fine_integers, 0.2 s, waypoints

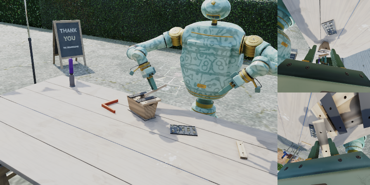R 460 -193 198, -1 51 -86, -67 -64 -38, 30. L 440 189 260, 0 -65 -76, 99 -13 11, 48. Base. Camera 1633 385 692, -80 -46 -38, -52 86 4
45997,-19260,19803,-24588,9359,2703,2959,44031,18883,26007,19354,16286,-6038,4759,0,0,0

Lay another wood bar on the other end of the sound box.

45611,-22788,18479,-27365,8131,1443,1962,43273,22471,25307,20915,17615,-4406,4759,0,6,0
